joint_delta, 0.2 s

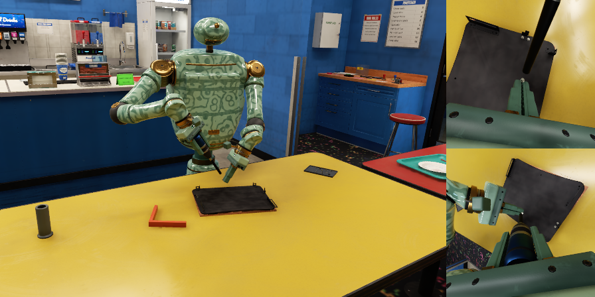R joints 53 46 -45 103 115 -97 44, 482 -168 221, 6 55 -83, 51 -73 -45, 36. L joints 40 -9 -29 69 69 -108 153, 490 -68 80, -4 -48 -88, -100 9 -1, 2. Torso joints 350. Base. Camera 1794 -624 661, -88 36 -30, 37 93 3

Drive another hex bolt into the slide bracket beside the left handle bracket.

R494500503503494505490464 L500500500501500500500498
